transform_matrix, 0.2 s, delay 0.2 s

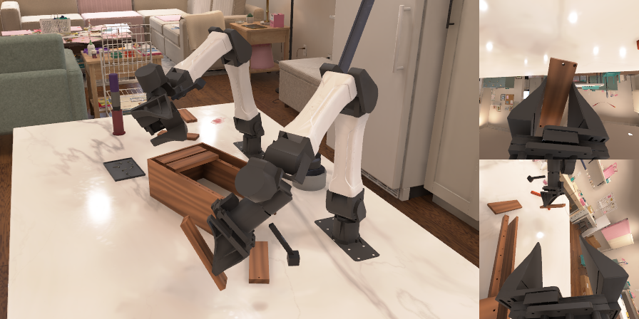R 408 60 1015, 18 96 -24, 47 13 87, 70. L 434 438 863, 73 -23 -65, 41 90 14, 42. Camera 699 1231 1443, -33 -86 -40, -93 36 0
right matrix: -0.863 0.473 0.176 0.408 0.266 0.130 0.955 0.060 0.429 0.871 -0.238 1.015; gripper: 0.070
left matrix: -0.552 0.411 0.725 0.434 0.368 0.901 -0.230 0.438 -0.748 0.140 -0.649 0.863; gripper: 0.042

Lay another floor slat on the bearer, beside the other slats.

left matrix: -0.166 0.627 0.761 0.466 0.569 0.692 -0.446 0.353 -0.806 0.359 -0.471 0.899; gripper: 0.032
